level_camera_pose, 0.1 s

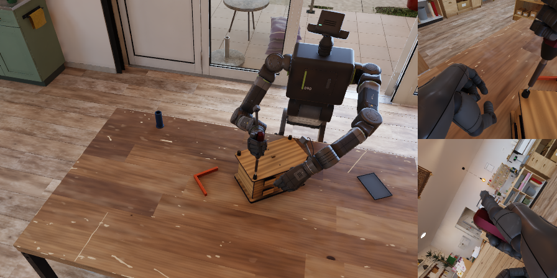R 222 908 916, 56 -28 -78, -83 -11 -55, 0, tips 66 96 77, 21 33 81, 5 28 67, -11 26 61, -27 36 71. L 273 1074 890, -40 82 41, 71 0 70, 5, tips 17 -33 106, 18 -62 108, 7 -43 74, -10 -40 66, -21 -40 59. Base. Camera 2065, -1 69 73, 100 1 0
R555727479556472422417489445000t500500500i500500500m500500500r500500500l500500500 L568769473460582541571500570005t500500500i500500500m500500500r500500500l500500500 B500500500

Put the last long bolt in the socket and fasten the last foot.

R556727479556473422417489445000t498499504i500500495m500501493r500502495l500500496 Lr500500499
